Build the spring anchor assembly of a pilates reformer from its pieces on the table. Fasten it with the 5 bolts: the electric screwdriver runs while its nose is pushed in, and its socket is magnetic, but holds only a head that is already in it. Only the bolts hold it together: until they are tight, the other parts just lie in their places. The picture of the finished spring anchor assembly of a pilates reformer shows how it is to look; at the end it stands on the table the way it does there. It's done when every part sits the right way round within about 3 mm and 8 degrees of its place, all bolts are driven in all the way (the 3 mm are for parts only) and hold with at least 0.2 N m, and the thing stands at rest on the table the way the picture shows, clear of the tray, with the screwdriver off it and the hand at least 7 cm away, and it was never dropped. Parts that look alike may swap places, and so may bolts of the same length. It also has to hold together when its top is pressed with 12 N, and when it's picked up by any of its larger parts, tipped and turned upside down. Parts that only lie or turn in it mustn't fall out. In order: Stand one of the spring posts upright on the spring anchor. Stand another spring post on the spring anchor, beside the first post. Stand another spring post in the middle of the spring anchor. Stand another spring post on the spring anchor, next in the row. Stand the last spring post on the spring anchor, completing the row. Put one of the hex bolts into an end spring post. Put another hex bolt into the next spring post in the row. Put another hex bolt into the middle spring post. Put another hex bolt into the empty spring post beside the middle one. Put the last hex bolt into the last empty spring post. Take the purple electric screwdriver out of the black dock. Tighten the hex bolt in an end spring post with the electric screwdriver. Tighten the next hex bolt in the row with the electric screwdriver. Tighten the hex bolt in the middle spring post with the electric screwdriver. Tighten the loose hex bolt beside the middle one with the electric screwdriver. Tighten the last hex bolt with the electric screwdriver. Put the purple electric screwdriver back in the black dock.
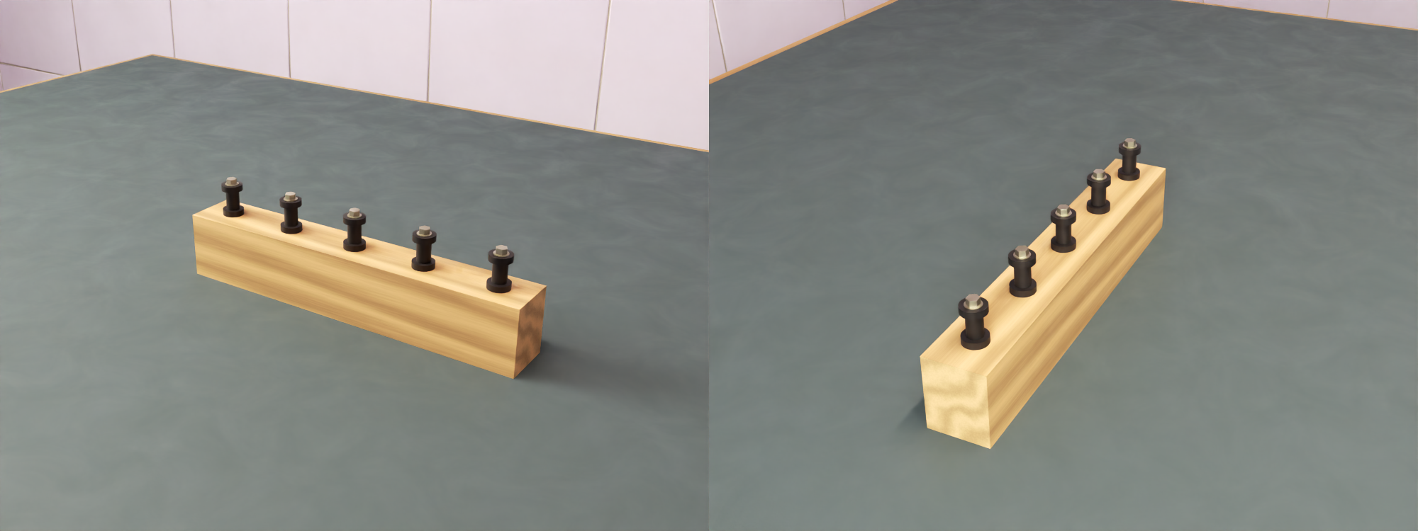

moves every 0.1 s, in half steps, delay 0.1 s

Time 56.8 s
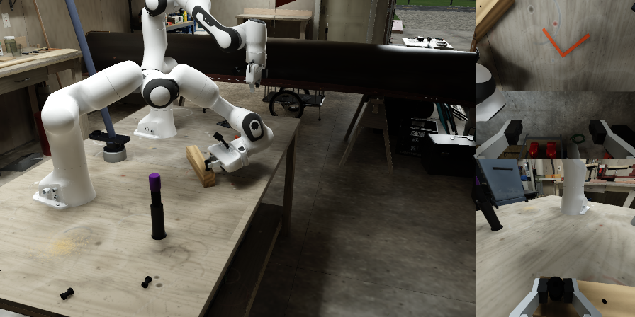C524 R472664613413527459457501590017e429587607 L522611699500600500530500595080e419522749

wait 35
R500502500
R500504498
R500506498
R500506498
R500506500500500500514
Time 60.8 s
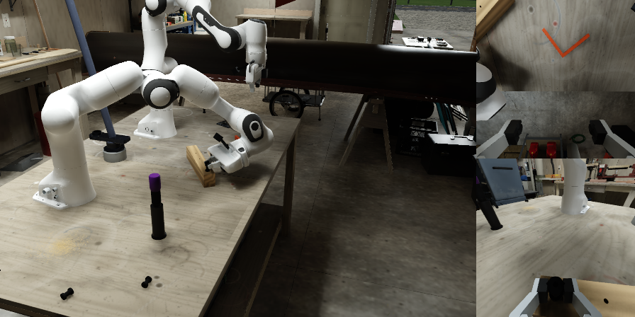C524 R472665613413527459457501590017e429588607 L522611699500600500530500595080e419522749

hold
hold
hold
R502494502
